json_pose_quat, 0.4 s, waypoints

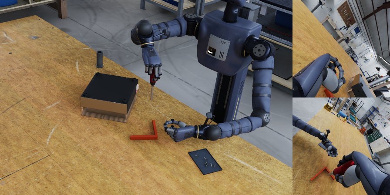R 596 -38 307, -2 -4 -100, 39 92 -4, 22, tips 15 26 124, 24 62 125, 6 64 125, -10 43 56, -22 42 51. L 633 83 131, 6 -100 3, -100 -6 6, 0, tips 18 -39 106, 20 -51 108, 7 -45 63, -10 -43 55, -22 -42 51. Base. Camera 1741 876 1152, -64 -53 -55, -67 74 6
{"right": {"position": [0.596, -0.038, 0.307], "rotation": [0.008, -0.201, -0.979, 0.021], "gripper": 0.022, "thumb": [0.015, 0.026, 0.124], "index": [0.024, 0.062, 0.125], "middle": [0.006, 0.064, 0.125], "ring": [-0.010, 0.043, 0.056], "little": [-0.022, 0.042, 0.051]}, "left": {"position": [0.633, 0.083, 0.131], "rotation": [0.506, 0.523, -0.462, 0.507], "gripper": 0.000, "thumb": [0.018, -0.039, 0.106], "index": [0.020, -0.051, 0.108], "middle": [0.007, -0.045, 0.063], "ring": [-0.010, -0.043, 0.055], "little": [-0.022, -0.042, 0.051]}, "base": [0.000, 0.000, 0.000]}

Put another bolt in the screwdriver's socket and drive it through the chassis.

{"right": {"position": [0.633, 0.042, 0.312], "rotation": [0.007, -0.246, -0.969, 0.019], "gripper": 0.007, "thumb": [0.018, 0.049, 0.117], "index": [0.022, 0.051, 0.121], "middle": [0.007, 0.055, 0.122], "ring": [-0.010, 0.042, 0.056], "little": [-0.021, 0.041, 0.052]}, "left": {"position": [0.637, 0.061, 0.144], "rotation": [0.541, 0.458, -0.456, 0.538], "thumb": [0.019, -0.050, 0.100], "index": [0.021, -0.041, 0.100], "middle": [0.007, -0.044, 0.063], "ring": [-0.010, -0.044, 0.055]}}
